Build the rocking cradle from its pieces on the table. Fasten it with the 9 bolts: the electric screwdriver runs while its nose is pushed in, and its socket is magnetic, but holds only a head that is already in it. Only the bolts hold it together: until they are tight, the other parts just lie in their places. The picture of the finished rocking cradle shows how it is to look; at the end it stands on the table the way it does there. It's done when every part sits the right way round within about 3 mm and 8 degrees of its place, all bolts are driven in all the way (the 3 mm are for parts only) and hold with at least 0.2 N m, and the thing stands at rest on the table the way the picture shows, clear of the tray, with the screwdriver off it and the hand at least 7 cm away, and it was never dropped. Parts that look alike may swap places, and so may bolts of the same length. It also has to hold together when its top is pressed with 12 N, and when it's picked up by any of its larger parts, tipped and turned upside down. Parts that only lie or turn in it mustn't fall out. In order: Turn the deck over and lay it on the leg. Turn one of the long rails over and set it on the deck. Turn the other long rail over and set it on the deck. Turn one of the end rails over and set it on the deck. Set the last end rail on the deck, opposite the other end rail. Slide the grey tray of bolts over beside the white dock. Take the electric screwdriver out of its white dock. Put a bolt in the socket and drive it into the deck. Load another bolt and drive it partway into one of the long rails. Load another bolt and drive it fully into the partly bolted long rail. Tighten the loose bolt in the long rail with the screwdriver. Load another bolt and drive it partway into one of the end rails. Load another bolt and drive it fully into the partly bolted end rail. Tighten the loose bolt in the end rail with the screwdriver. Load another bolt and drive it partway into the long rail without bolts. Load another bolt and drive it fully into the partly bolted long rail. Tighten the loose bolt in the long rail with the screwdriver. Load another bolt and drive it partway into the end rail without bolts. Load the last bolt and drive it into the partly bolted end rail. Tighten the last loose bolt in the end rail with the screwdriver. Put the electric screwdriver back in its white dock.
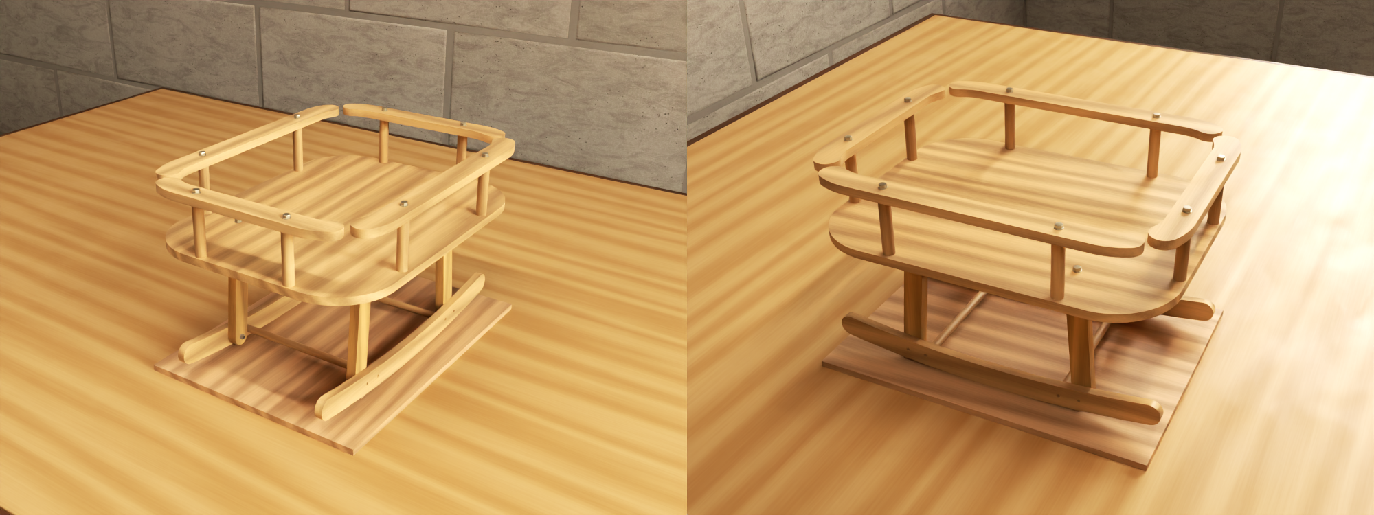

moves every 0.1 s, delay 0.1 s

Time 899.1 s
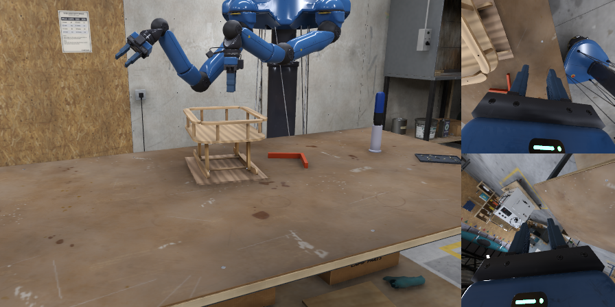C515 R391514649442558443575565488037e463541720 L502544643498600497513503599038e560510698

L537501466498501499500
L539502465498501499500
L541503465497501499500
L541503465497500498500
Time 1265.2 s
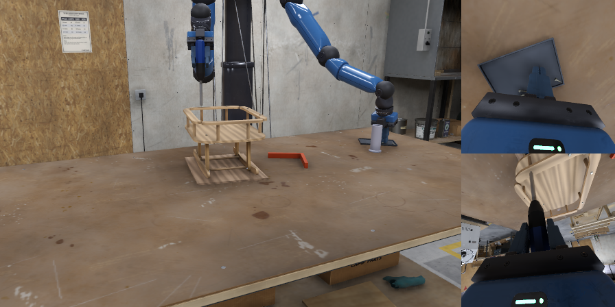C515 R473516604503578438600500504036e470528696 L666600664517597520577500436002e610512710

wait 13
R500500500
R500498500
hold
R501497500
hold
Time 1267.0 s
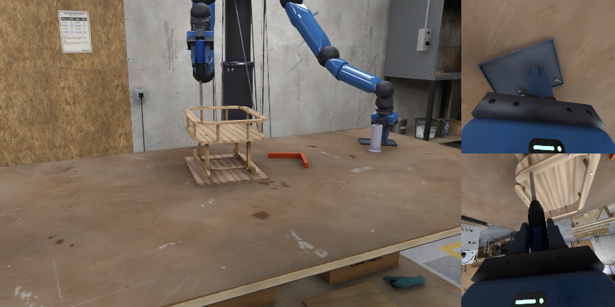C515 R473516604503579439600499504036e470528695 L666600664517597520577500436002e610512710

R501498500
R501500500
R500500501
hold
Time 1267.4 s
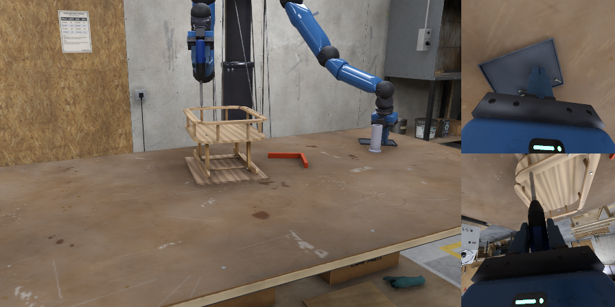C515 R474516604503579438600499504036e470528695 L666600664517597520577500436002e610512710

R500500501
hold
hold
hold
